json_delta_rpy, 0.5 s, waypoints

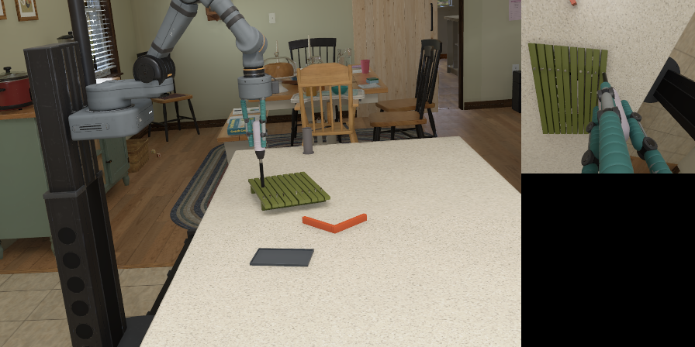R 535 -86 223, -1 0 -100, -45 -89 0, 34. Base. Camera 703 -1901 631, -9 96 -27, 99 7 -8

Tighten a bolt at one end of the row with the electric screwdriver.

{"arm": {"position": {"x": 0.7, "y": -0.2, "z": -9.3}, "rotation": {"roll": -0.1, "pitch": -0.4, "yaw": 0.0}, "grip": 0.00}, "base": {"forward": -0.1, "left": 0.1, "turn_left": 0.0}}
